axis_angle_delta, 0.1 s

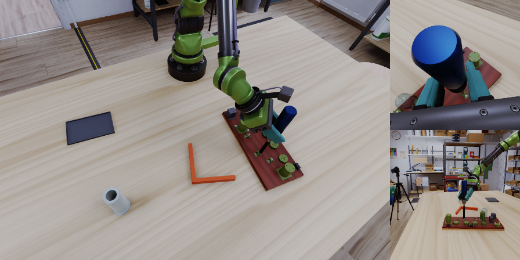R 496 -2 148, 54 54 -64, 70 -72 -1, 37. Camera 622 -380 588, -45 34 -83, 52 85 7

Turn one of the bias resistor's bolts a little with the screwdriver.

position: 0.0 -0.1 -0.1; rotation: -0.95 -0.32 -0.03 0.5; gripper: 0.1
